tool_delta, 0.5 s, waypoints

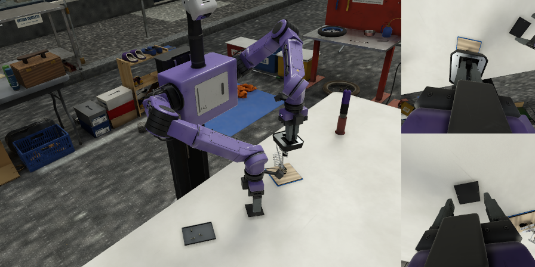R 123 888 863, 0 100 0, -9 0 100, 72. L 290 719 1027, 0 100 0, -96 0 -29, 13. Base. Camera 1700, -5 55 83, 100 9 0

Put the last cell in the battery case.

R500500500 L499500511500500500496 B500500500
